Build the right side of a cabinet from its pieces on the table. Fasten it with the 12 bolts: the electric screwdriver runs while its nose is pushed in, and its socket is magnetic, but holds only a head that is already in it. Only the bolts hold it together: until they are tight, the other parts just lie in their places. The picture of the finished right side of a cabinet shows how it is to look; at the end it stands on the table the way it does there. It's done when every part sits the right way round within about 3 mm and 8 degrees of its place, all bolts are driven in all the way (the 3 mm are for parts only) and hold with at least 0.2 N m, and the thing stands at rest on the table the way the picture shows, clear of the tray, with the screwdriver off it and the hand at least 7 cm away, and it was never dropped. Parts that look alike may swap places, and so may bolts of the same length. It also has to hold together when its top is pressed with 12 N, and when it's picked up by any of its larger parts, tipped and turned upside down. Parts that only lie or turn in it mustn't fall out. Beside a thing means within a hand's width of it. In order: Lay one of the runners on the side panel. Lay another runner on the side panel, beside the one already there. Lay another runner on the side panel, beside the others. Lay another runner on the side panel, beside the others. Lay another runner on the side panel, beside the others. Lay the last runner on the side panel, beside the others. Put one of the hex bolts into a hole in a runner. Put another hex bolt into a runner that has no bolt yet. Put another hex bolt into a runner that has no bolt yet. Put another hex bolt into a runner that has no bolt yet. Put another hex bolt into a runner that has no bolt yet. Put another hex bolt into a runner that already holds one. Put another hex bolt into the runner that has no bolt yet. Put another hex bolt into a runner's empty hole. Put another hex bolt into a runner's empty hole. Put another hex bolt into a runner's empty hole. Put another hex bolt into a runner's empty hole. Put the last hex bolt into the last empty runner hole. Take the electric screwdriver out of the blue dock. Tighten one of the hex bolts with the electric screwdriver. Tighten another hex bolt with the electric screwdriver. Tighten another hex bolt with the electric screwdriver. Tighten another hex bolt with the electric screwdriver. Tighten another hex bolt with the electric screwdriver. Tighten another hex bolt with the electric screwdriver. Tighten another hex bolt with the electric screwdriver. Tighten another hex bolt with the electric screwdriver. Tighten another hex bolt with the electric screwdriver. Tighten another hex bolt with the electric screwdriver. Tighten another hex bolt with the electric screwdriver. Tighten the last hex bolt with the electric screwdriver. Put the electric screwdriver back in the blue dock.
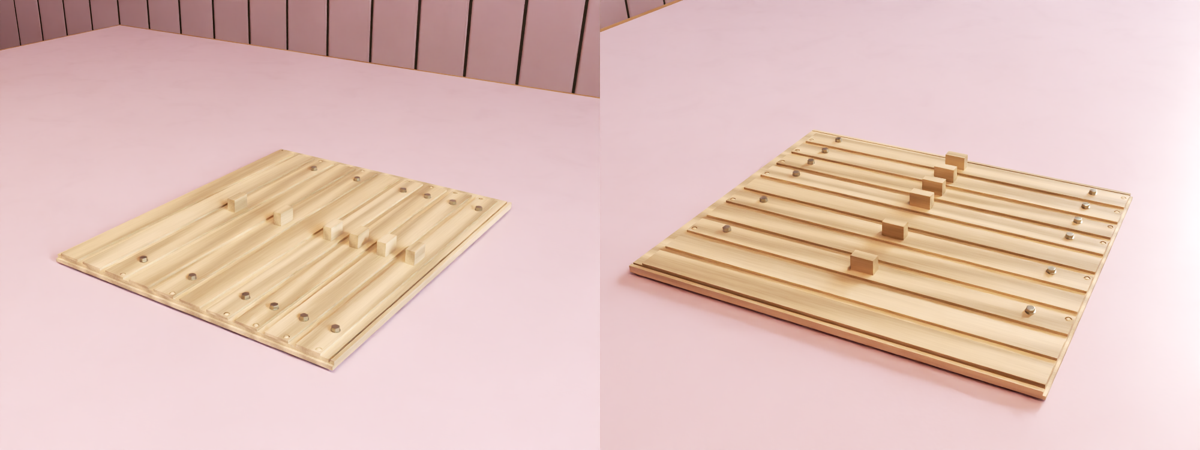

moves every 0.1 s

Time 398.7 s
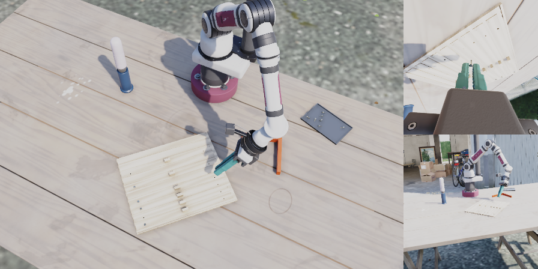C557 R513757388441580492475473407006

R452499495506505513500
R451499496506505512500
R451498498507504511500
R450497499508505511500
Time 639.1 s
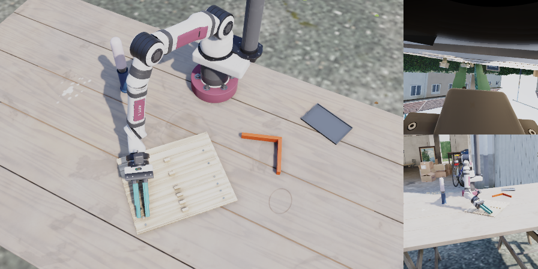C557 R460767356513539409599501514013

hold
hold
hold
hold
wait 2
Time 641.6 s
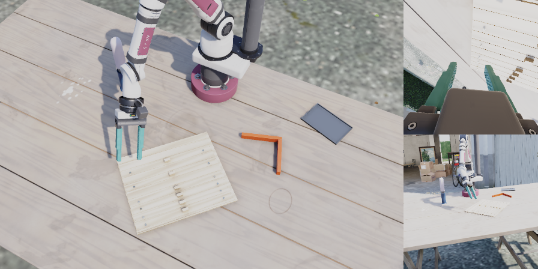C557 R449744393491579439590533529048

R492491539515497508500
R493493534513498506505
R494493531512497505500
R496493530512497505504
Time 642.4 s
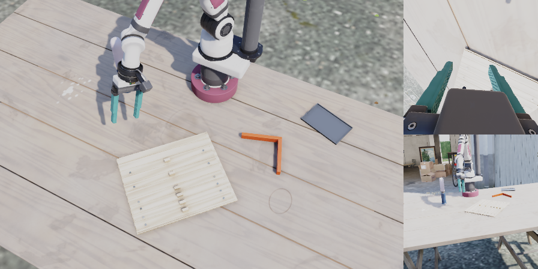C557 R445736423481594471580532550062

R498489549518496504500
R499489550519495504500
R499489551519495503500
R500490551519495502500
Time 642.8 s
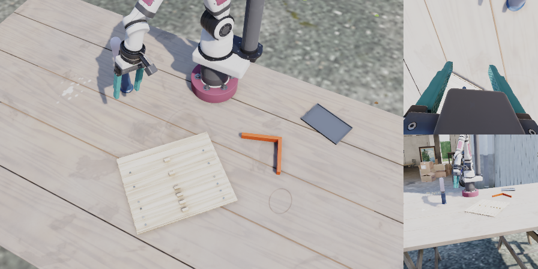C557 R444731444477597493574522563062

R498492550519496501500
R496495550518496500500
R494499545515496500500
R492501537512497500500
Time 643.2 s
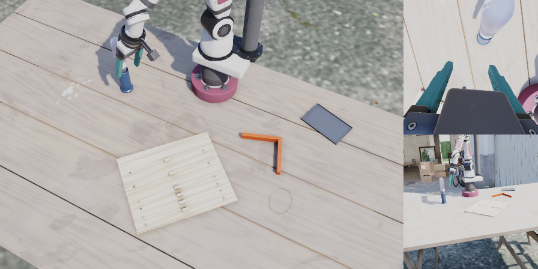C557 R443729465476596514569507572062

R489505530509499499500
R485509524506500500500
R483511521
R483511520
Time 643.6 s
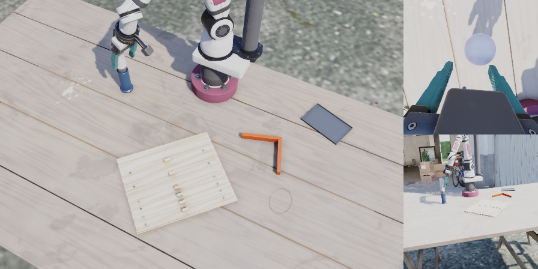C557 R437733476476595522569501573062

R485510518
R487509515
R492506509
R497502504
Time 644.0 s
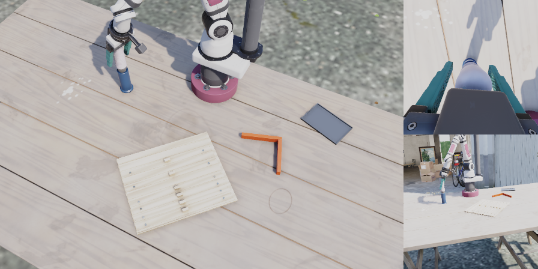C557 R432737482476595522569500573062

hold
hold
hold
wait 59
R500500500500500500460
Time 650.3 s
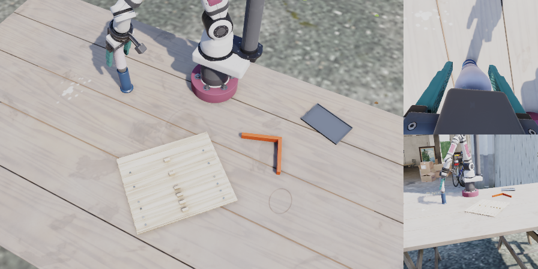C557 R432737482476594522569500573062

R500500500500500500460
R500500500500500500460
R500500500500500500460
R500500500500500500460
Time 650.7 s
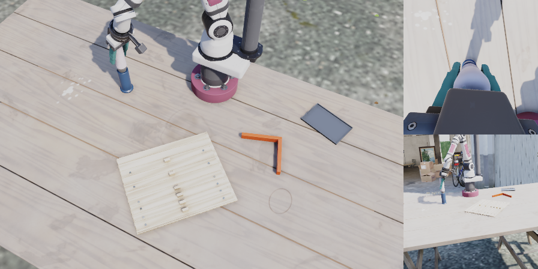C557 R432737482476594523569500573036

R499500499500500500490
R499500499500500500490
R499500499500499500490
hold
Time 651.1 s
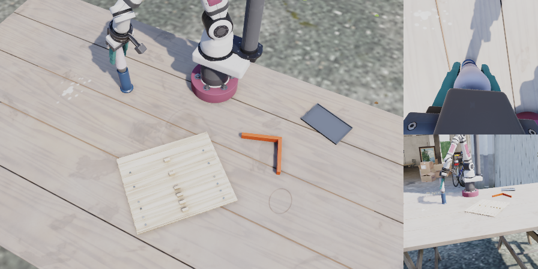C557 R432737482476594523568499573036

R499500499499500501500
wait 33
R499495499
R499488500
R499478501
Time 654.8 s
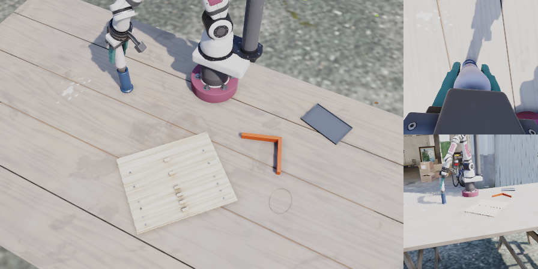C557 R432735482476594523568500573036

R500468501
R501463500
R500462501
R499465500
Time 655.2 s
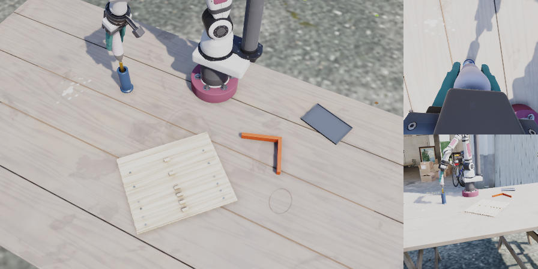C557 R432721483475594522568500573036

R499468498
R495475490501498500500
R490483479501496500500
R485491468500494500500
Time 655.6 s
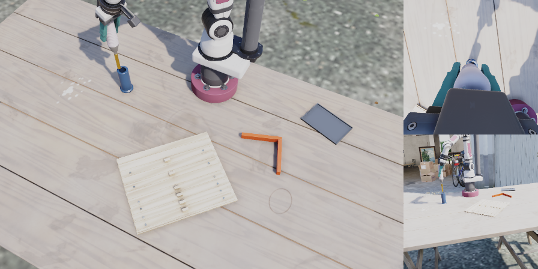C557 R430708478475594523566499575036

R483497459499492500500
R483501454499491500500
R484504452499491500500
R487505452499492501500
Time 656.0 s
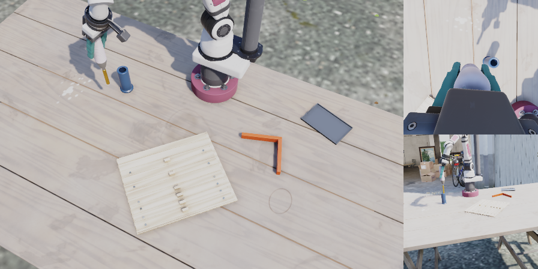C557 R423708461474594520558499581036

R490505450499492501500
R494504450499492500500
R497504451499492500500
R500504450499492500500
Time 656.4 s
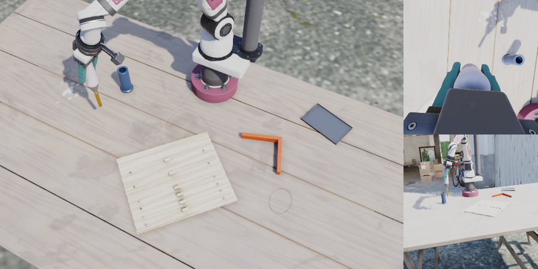C557 R420711437471594517547499588036

R503504450499492500500
R506504450499492500500
R509505450498492501500
R511505450498492500500
